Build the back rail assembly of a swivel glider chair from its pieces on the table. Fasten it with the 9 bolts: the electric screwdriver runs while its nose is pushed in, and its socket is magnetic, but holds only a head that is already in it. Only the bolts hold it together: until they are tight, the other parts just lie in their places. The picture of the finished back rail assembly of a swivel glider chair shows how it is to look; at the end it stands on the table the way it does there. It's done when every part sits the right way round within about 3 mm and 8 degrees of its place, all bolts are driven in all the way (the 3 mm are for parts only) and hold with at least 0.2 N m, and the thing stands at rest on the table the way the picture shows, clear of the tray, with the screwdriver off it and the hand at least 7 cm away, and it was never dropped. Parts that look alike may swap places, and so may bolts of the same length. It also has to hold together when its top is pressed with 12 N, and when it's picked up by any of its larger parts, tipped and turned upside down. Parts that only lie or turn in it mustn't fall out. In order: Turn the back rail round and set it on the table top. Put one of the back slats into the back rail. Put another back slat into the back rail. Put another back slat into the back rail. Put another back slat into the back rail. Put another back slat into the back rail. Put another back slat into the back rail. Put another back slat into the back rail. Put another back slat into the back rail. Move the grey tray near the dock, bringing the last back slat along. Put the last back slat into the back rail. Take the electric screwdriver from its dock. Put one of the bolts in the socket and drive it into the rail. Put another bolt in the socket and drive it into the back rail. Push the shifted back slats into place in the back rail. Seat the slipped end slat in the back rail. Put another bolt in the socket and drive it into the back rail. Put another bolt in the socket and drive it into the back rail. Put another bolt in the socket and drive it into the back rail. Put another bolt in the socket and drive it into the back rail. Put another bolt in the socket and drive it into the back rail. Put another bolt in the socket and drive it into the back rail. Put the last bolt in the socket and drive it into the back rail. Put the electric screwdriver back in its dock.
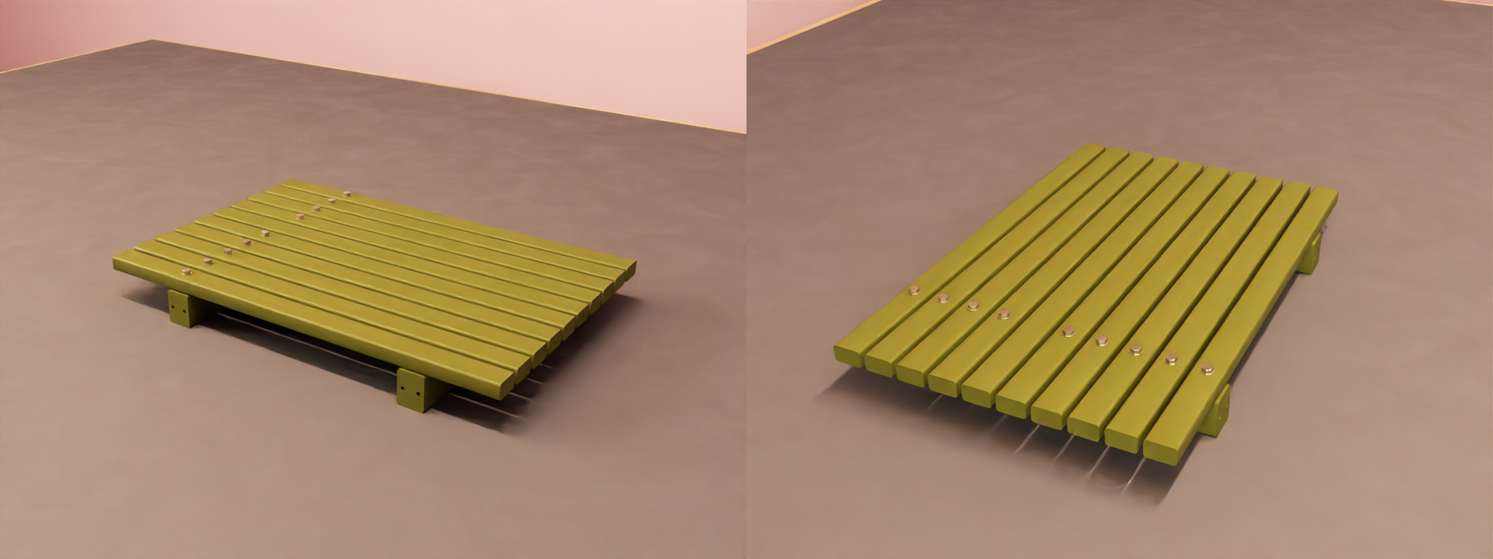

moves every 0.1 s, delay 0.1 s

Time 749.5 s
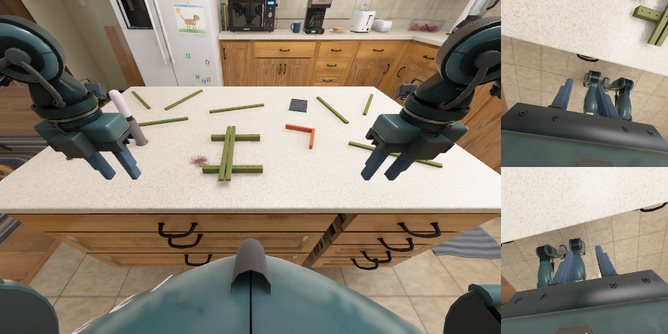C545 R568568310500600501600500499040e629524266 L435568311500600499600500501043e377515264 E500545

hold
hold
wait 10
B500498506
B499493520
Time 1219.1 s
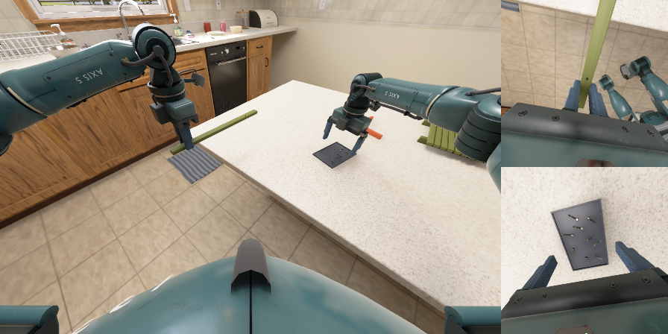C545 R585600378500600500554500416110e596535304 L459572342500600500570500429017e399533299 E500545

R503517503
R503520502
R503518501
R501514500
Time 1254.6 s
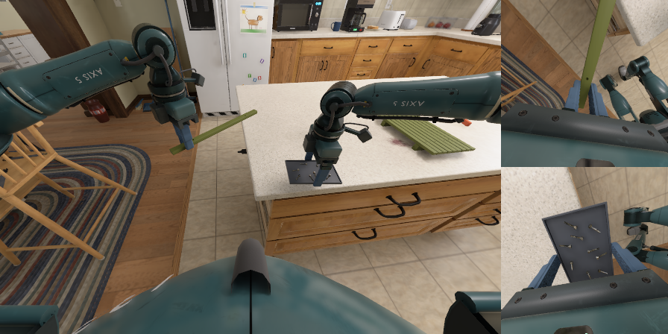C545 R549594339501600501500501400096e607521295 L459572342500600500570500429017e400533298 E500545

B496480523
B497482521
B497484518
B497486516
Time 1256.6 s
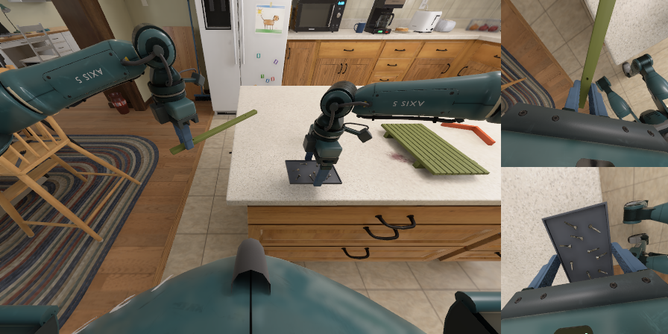C545 R549594339501600501500501400096e606521294 L459572342500600500570500429017e399533299 E500545

B511467500
B510470500
B509475500
B508480500
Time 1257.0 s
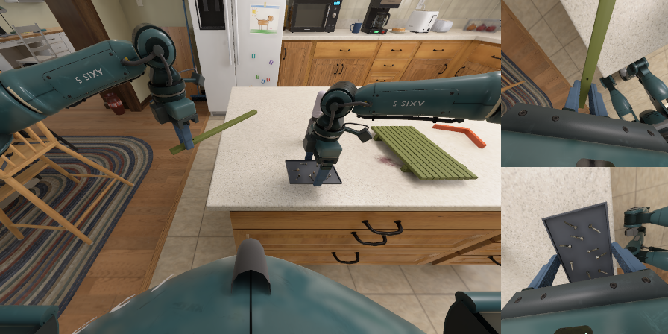C545 R549594339501600501500501400096e608521295 L459572342500600500570500429017e400533300 E500545

B506485500
B503490500
hold
hold
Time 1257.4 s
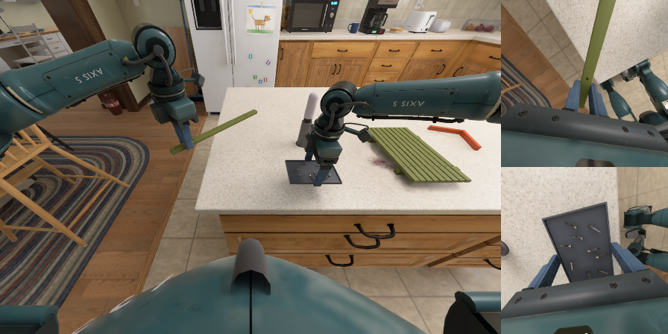C545 R549594339501600501500501400096e606521294 L459572342500600500570500429017e399533299 E500545

hold
hold
hold
hold
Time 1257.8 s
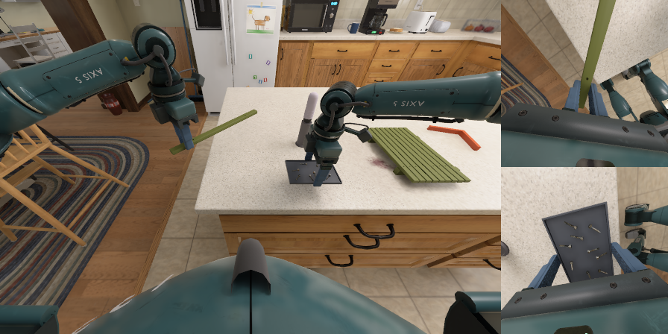C545 R549594339501600501500501400096e606521294 L459572342500600500570500429017e399533299 E500545

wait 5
R500499500
R499505500
R498511499
R499515499
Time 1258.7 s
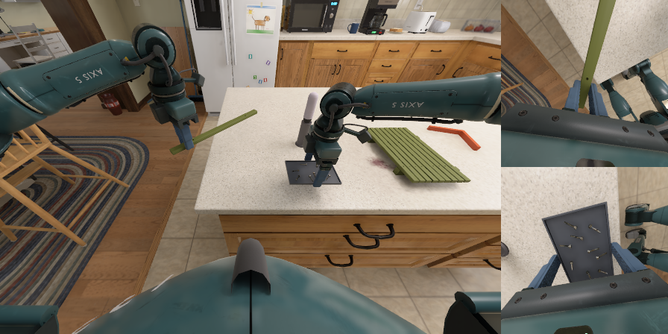C545 R549595339501600501500501400096e606522295 L459572342500600500570500429017e399533299 E500545

R500516500
R500517500
R499516500
R499515499
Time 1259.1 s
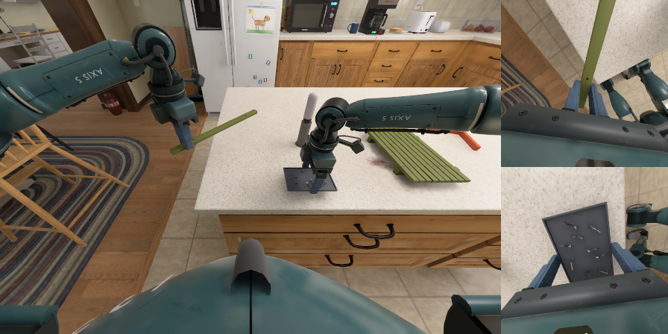C545 R548605339501600501500501400096e605526297 L459572342500600500570500429017e399533299 E500545

R500511500
R500505500
hold
hold
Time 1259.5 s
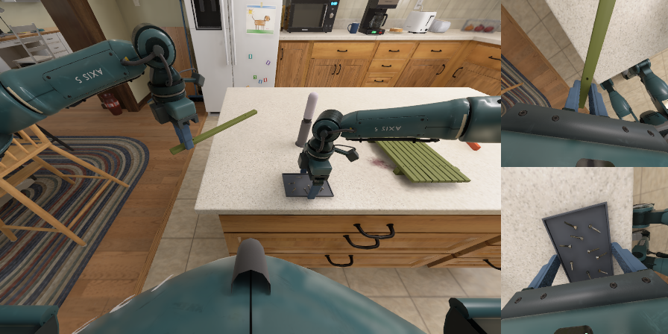C545 R548610339501600501500501400096e605528298 L459572342500600500570500429017e399533299 E500545

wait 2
R500497500
R500499500
R500500500
R500500499
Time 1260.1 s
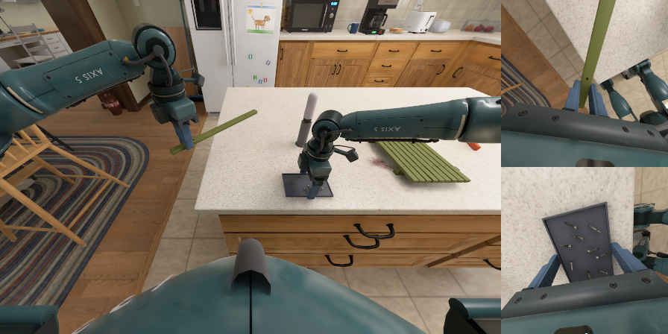C545 R548610339501600501500501400096e605529298 L459572342500600500570500429017e399533299 E500545

R500500499
R500500499
R500501500
R500503500
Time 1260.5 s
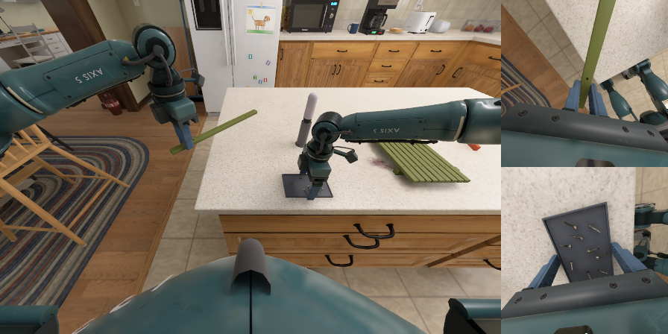C545 R548611339501600501500501400096e605529298 L459572342500600500570500429017e399533299 E500545

R500497500
hold
hold
hold
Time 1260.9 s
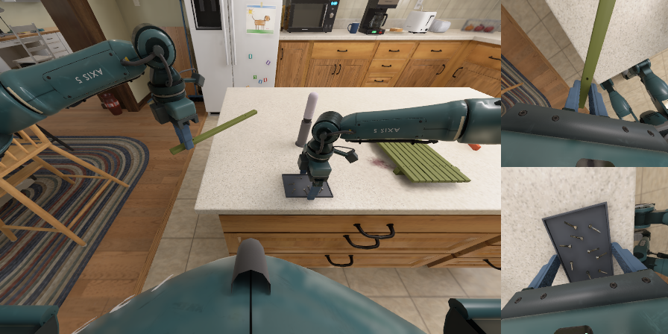C545 R548611339501600501500501400096e605529298 L459572342500600500570500429017e399533299 E500545

hold
hold
R500497500500500500514
R500500500
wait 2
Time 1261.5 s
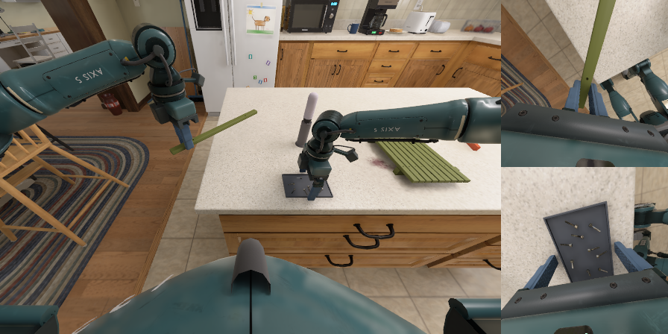C545 R548610340501600501500501400110e605529298 L459572342500600500570500429017e399533299 E500545

hold
R500495499
R500486499
R500477500
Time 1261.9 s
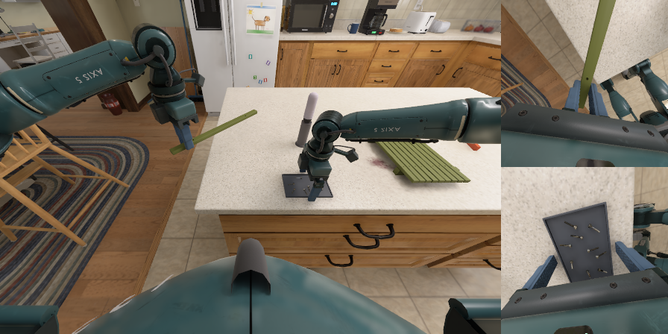C545 R548608339501600501500501400110e605528297 L459572342500600500570500429017e399533299 E500545

R501473501
R500474501
R500478500
R500486500
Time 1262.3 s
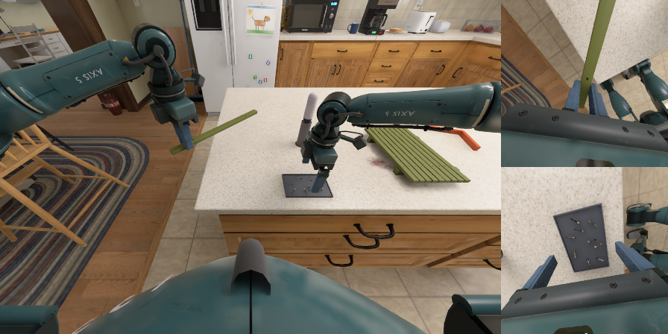C545 R548597340501600501500501400110e606524295 L459572342500600500570500429017e399533299 E500545

R500494500
hold
hold
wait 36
R496496499502495502493 L503498499499500494500
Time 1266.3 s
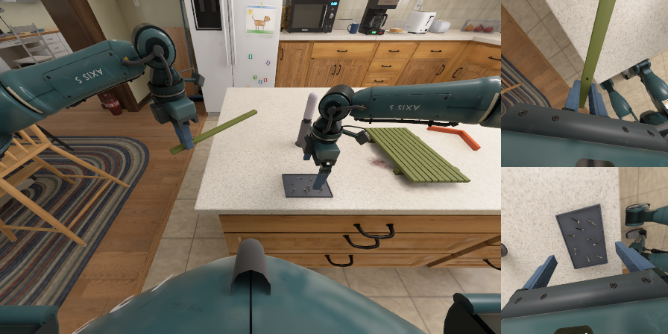C545 R548596340501600501500501400110e606523295 L459572342500600500570500429017e399533299 E500545

R488488497506487504500 L509495497498499484500
R480480496510480505487 L513493496497498476500
R474476495512475506500 L515491495496498471500
R472474495512472507490e505492493 L516490495496498468500
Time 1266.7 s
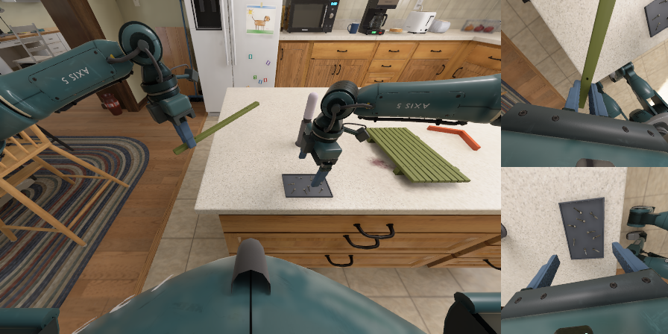C545 R544591339495600509516509402094e608522294 L463570341520598498570484430017e395537297 E500545

R472474496512472508500 L516488495496498468500
R472474496512473508490 L516487495496498468500
R473475496512473508500 L516487496496498468500
R473474495513473508490 L515487496495498468500
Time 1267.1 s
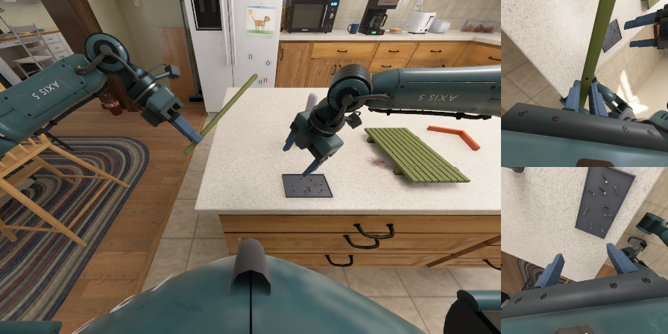C545 R532580337478595521552530420075e610520291 L470565339562578493556450434017e388546289 E500545

R472473494513473508500 L514486496495498468500
R472473493513472507491 L513485495496498468500
R471473492512472507500 L512485496496498468500
R471474492512473508490e498501502 L512485496496499468500
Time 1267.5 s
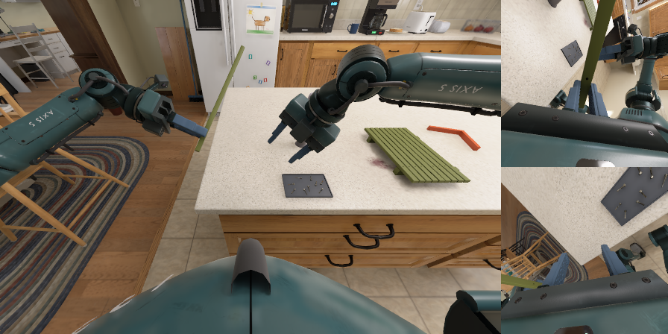C545 R518567334456586526576551459057e611521290 L477558337593535492523424440017e383560280 E500545

R472474493512473508500 L512484496496499468500
R473473492513472508492 L511484495495498468500
R473473492513472508500 L509484496495498468500e512536490
R473473492513473508500 L507484497496499468500
